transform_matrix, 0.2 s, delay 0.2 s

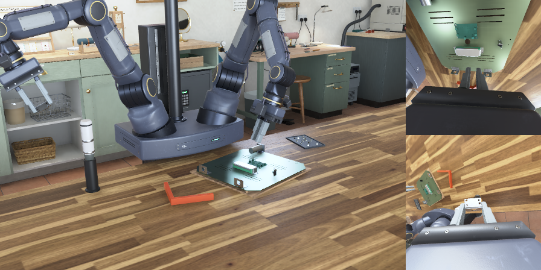R 254 -578 315, 19 39 -90, -17 -89 -42, 38. L 419 66 137, -7 -40 -91, 99 7 -11, 12. Base. Camera 1546 -836 614, -81 50 -31, 53 85 -2
right matrix: 0.966 -0.171 0.192 0.254 -0.236 -0.889 0.393 -0.578 0.104 -0.425 -0.899 0.315; gripper: 0.038
left matrix: -0.106 0.992 -0.070 0.419 0.914 0.070 -0.400 0.066 -0.392 -0.107 -0.914 0.137; gripper: 0.012
base: 0.000 0.000 0.000

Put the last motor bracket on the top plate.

right matrix: 0.915 -0.220 0.338 0.294 -0.377 -0.764 0.523 -0.500 0.143 -0.606 -0.782 0.357; gripper: 0.000
left matrix: -0.080 0.993 -0.092 0.440 0.818 0.012 -0.575 0.049 -0.569 -0.121 -0.813 0.144
